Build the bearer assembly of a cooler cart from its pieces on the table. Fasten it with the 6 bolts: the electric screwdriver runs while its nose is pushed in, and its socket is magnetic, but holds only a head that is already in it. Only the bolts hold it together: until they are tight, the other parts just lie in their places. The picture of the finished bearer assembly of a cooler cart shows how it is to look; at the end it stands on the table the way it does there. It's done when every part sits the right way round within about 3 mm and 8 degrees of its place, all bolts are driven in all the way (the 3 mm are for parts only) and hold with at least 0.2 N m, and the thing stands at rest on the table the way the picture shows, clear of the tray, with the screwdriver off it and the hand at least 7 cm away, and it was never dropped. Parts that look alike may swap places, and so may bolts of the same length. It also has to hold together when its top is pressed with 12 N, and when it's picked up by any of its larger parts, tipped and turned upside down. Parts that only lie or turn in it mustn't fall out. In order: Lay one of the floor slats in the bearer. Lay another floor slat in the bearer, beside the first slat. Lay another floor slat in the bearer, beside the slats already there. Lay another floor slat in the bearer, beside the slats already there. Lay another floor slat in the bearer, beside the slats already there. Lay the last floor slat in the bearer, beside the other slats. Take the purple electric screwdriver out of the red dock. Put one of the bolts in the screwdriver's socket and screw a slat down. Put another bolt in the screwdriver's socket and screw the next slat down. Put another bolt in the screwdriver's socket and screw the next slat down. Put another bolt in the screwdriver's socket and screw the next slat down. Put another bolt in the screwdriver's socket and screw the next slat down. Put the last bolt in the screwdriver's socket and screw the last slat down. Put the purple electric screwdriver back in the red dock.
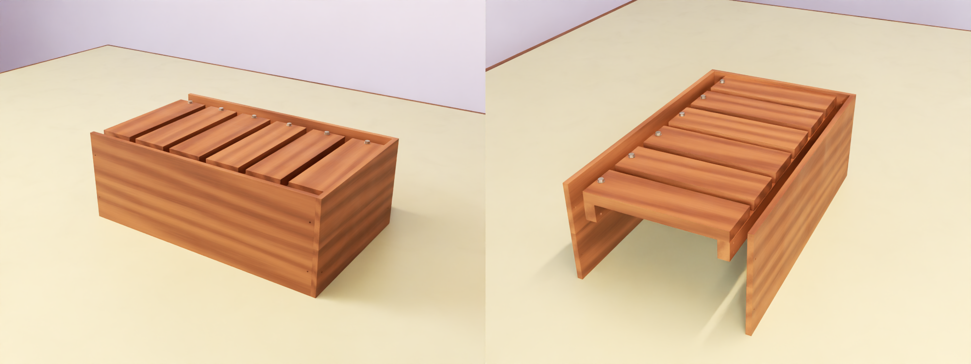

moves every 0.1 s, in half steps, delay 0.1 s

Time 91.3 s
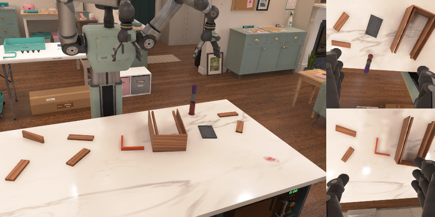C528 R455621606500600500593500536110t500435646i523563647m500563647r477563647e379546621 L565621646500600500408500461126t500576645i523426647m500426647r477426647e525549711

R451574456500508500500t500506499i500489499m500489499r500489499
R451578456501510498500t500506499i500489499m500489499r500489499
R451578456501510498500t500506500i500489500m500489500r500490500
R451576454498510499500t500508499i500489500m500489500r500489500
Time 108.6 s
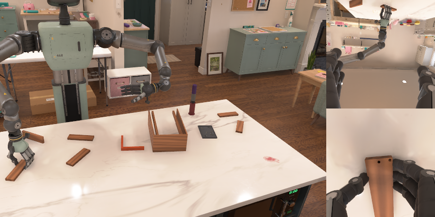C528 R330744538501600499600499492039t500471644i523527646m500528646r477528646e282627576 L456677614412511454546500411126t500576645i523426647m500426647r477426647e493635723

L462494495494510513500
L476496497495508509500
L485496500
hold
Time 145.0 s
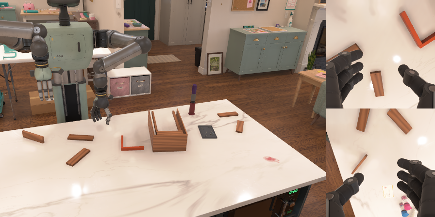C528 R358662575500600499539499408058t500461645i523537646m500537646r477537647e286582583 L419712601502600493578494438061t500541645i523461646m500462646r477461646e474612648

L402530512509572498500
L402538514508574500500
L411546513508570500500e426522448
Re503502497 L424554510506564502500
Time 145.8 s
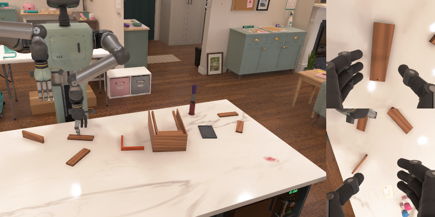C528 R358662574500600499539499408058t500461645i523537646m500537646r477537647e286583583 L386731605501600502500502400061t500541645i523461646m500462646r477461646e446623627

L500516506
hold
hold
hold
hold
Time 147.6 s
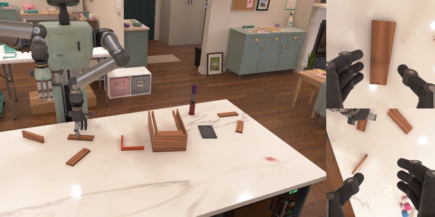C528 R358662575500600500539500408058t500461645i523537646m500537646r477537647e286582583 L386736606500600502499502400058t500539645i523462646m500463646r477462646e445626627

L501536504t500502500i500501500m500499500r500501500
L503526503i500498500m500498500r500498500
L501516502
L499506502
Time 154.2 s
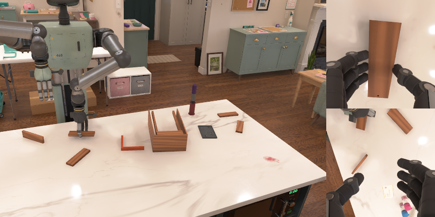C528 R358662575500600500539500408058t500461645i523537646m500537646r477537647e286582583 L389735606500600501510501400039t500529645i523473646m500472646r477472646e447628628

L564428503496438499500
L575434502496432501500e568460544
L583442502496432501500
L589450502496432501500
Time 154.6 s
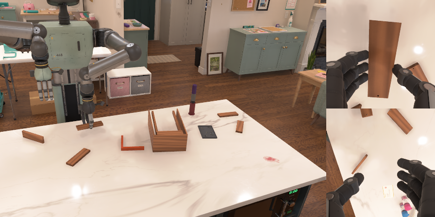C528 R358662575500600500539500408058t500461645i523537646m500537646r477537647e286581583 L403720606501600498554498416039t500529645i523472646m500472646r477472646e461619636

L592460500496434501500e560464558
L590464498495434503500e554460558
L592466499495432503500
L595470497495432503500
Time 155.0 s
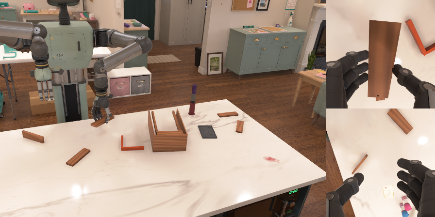C528 R358662575500600500539500408058t500461645i523537646m500537646r477537647e286582583 L423711605501600494588497452039t500529645i523472646m500472646r477472646e475612649

L596478500494434505500
L599480498493434504500
L600482501493434504500e536498567
L599482503494432507500
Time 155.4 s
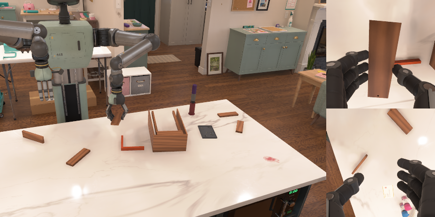C528 R358662575500600500539500408058t500461645i523537646m500537646r477537647e286581583 L445707605501600490600499501039t500529645i523472646m500472646r477472646e485611664

L600482501494432507500
L596486500494434507500
L601490499493432508500
L598490500493432508500e513504541
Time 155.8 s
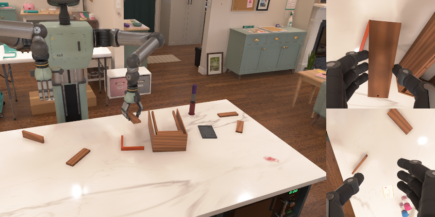C528 R358662575500600500539500408058t500461645i523537646m500537646r477537647e286582583 L467704605501599487586506550039t500529645i523472646m500472646r477472646e491612678

L598494500493432508500
L596496500493434508500
L596498500493434510500i500505499
L594500501493436510500
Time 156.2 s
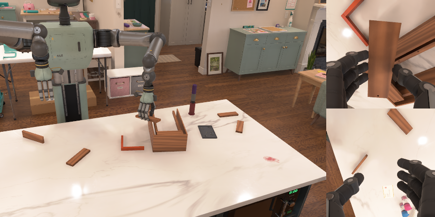C528 R358662575500600500539500408058t500461645i523537646m500537646r477537647e286582583 L489703604502598483549514586039t500529645i523472646m500472646r477472646e494613687

L594504501493436510500e502508509
Re503500497 L587508501493440510500
L577514500493448508500
L560520501496458507500
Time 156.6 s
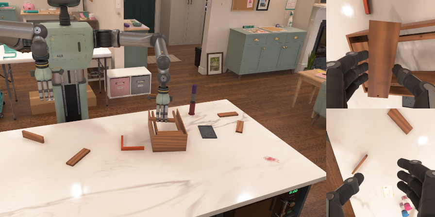C528 R359662575500600500539500408058t500461645i523537646m500537646r477537647e286582583 L509705604502598479504521598039t500529645i523472646m500472646r477472646e495615690

L539528503496472505500
L519522499498484501500
L506518502
L498510499
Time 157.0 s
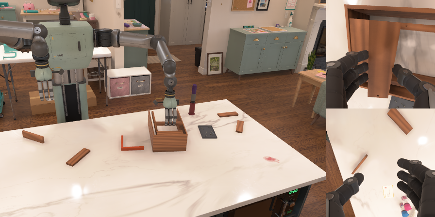C528 R359662575500600500539500408058t500461645i523537646m500537646r477537647e286582583 L518711604503597477485523596039t500529645i523472646m500472646r477472646e495618688

L496504501498500499500
hold
hold
hold
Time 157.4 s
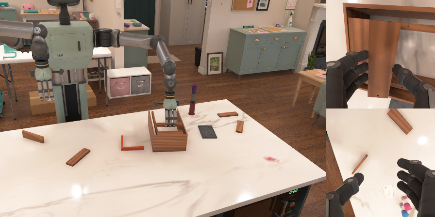C528 R358662575500600500539500408058t500461645i523537646m500537646r477537647e286582583 L517712604503597477485523596039t500529645i523472646m500472646r477472646e495619689

hold
L498496501
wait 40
L498500501
L498504501
L496508501
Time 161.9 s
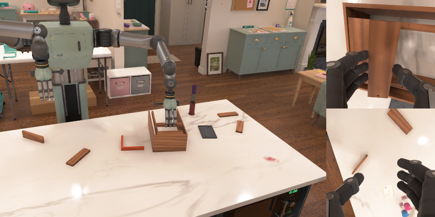C528 R358662575500600500539500408058t500461645i523537646m500537646r477537647e286582583 L517712604503597477485523596039t500529645i523472646m500472646r477472646e495619689

L496512501
L496514501
L498512501
L498508501
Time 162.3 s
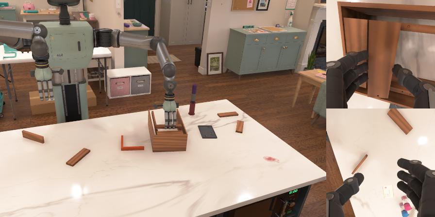C528 R358662575500600500539500408058t500461645i523537646m500537646r477537647e286582583 L517715604503597477485523596039t500529645i523472646m500472646r477472646e495620688

L498506499
hold
hold
L496498501501502498500
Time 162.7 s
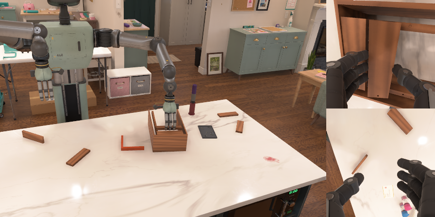C528 R358662575500600500539500408058t500461645i523537646m500537646r477537647e286582583 L517717604503597477485523596039t500529645i523472646m500472646r477472646e494621687

hold
L498496501500500500500
hold
hold
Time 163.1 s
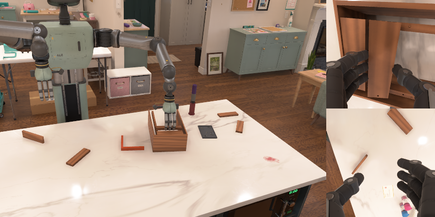C528 R358662575500600500539500408058t500461645i523537646m500537646r477537647e286582583 L517717604503597477485523596039t500529645i523472646m500472646r477472646e494621687

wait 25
Lm500507498
hold
hold
hold
hold
hold
hold
hold
hold
L495496503
hold
L495496503
hold
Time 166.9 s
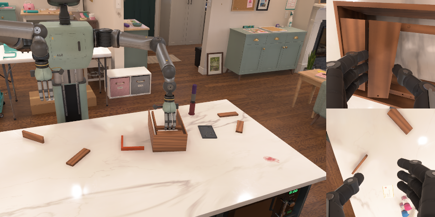C528 R358662575500600500539500408058t500461645i523537646m500537646r477537647e286582583 L517717604503597477485523596039t500529645i523472646m500473646r477472646e494621688

L498498501
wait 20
Lm500506499
hold
hold
hold
hold
hold
hold
Lt500491498i500504499m500505499r500504499
Lt500497500i500501500m500502500r500502500
Lt500501500i500499500m500499500r500499500
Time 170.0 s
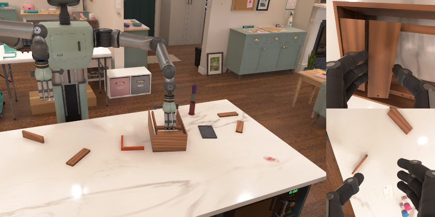C528 R358662575500600500539500408058t500461645i523537646m500537646r477537647e286582583 L517717604503597477485523596039t500529645i523472646m500472646r477472646e494621688

hold
Lt500501500i500499500m500499500r500499500
Li500499500m500499500r500499500
Lt500502500i500497500m500497500r500497500
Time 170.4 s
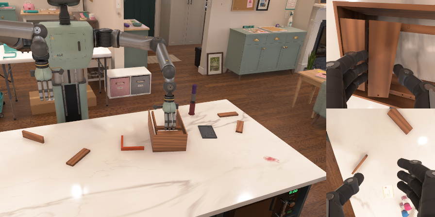C528 R358662575500600500539500408058t500461645i523537646m500537646r477537647e286582583 L517717604503597477485523596042t500531645i523471647m500471647r477471647e494621688

Lt500504500i500495500m500495500r500495500
Lt500504500r500496500
hold
Lt500502500
hold
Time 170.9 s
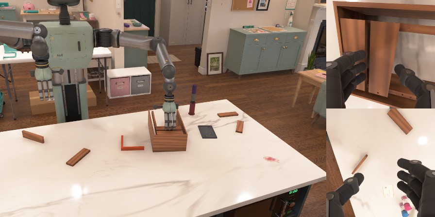C528 R358662575500600500539500408058t500461645i523537646m500537646r477537647e286582583 L517717604503597477485523596051t500535645i523466646m500466647r477467647e494621688

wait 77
R497500503500496500500t500503500i500497500m500497500r500497500 L498494501
R495504503500488500500t500507500i500493500m500493500r500493500e502486507 L498490501
R493510504500474500500t500510500i500490500m500490500r500490500e500470515 L496480501
R489514507500458500500t500512500i500489500m500489500r500489500e500460521 L496466501
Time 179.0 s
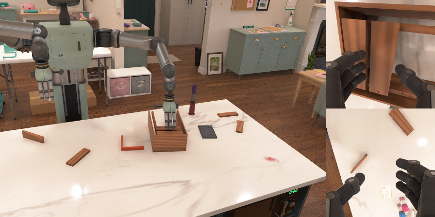C528 R358663575500600500545500411051t500464645i523533647m500533647r477533647e286580583 L517716604503597477485523596051t500535645i523466646m500466647r477467647e494620688

R487518509500444500500t500503499i500499500m500499500r500499500e498464520 L498450501
R483522509500432500500t500507498i500497499m500497499r500497499 L497434503
R483526509500426500500t500511497i500494499m500494499r500494499e493500502 L498424501
R483528507500426500500t500512497 L496426501
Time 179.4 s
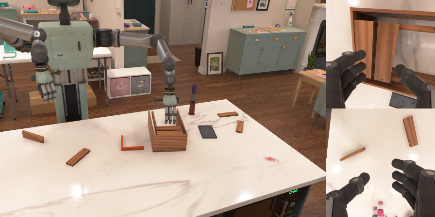C528 R356668577499600500580500440036t500473644i523527646m500527646r477527646e285574587 L517704604503597477485524596051t500535645i523466646m500466647r477466647e495617690

R483526507500426500500 L496438501
R484528510500424500500t500506499i500495499m500495499r500495499 L496454501
R484528510500424500500t500494503i500501501m500502501r500502501 L496474501
R484528510500424500500 L498488501
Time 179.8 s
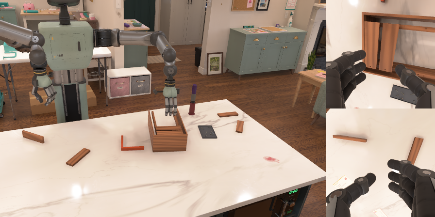C528 R352675579499600499600501499020t500482642i523520645m500520645r477520646e283576586 L516692604503597477485523596051t500535645i523466646m500466647r477466647e495612691

R483528509500424500500i500503501m500503501r500503501
R483528509500424500500
R485528508500426500500e499506496
R484528510500424500500
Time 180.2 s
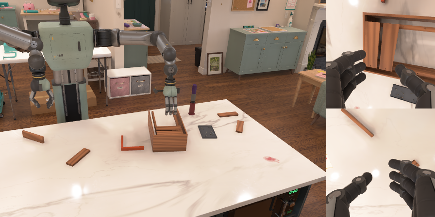C528 R350681580500600499588501547029t500476645i523523646m500523646r477523646e282578586 L516692604503597477485523596051t500535645i523466646m500466647r477466647e495612691

R486526511500422500500
R486526511498422499500e493524489
R484526510498426499500
R483528509500426500500
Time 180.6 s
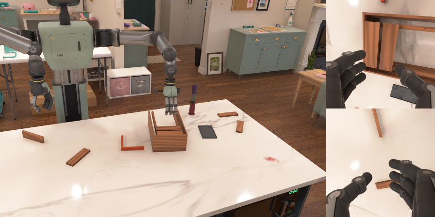C528 R347687582500600499548501588030t500476645i523523647m500523646r477523646e281581584 L516692604503597477485523596051t500535645i523466646m500466647r477466647e495612691

R483528507500424500500
R483526509500424500500e491528489
R484526510500424500500
R484528510500424500500
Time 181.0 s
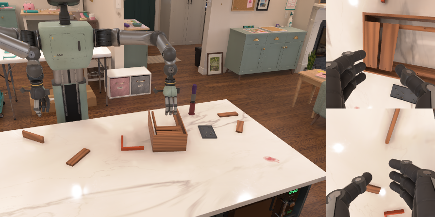C528 R344693584500600499493501600030t500476645i523523647m500523646r477523646e278585583 L516692604503597477485523596051t500535645i523466646m500466647r477466647e495612691

R484528510500424500500e495522494
R486528511498424499500
R486528511498424499500e490536491
R484528512500424500500e486542490
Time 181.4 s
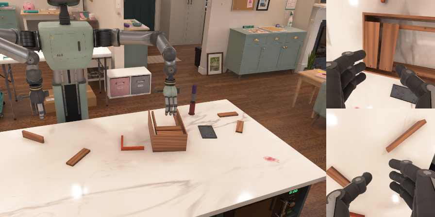C528 R341699586501600499440501580030t500476645i523523647m500523646r477523646e277590582 L516692604503597477485523596051t500535645i523466646m500466647r477466647e495612691

R482528511500426500500
R484528510498424499500e493526496
R484526510498422499500e489536495
R485526508500426500500
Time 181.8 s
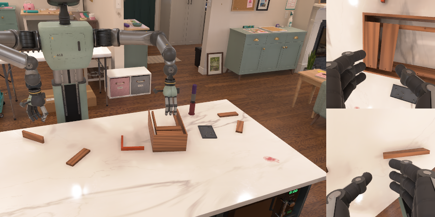C528 R338706588501600499406501534030t500476645i523523647m500523646r477523646e274597580 L516692604503597477485523596051t500535645i523466646m500466647r477466647e495612691

R483528507500426500500
R483528507500424500500e490530499
R484526510500424500500
R484526510498426499500
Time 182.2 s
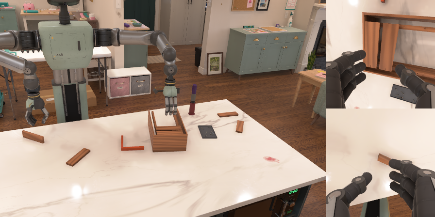C528 R335712589501600500403501478030t500476645i523523647m500523646r477523646e271603579 L516692604503597477485523596051t500535645i523466646m500466647r477466647e495611691

R486526511498426499500e494522498
R487526509500424500500e489538501
R487528509500426500500
R487532509500432500500
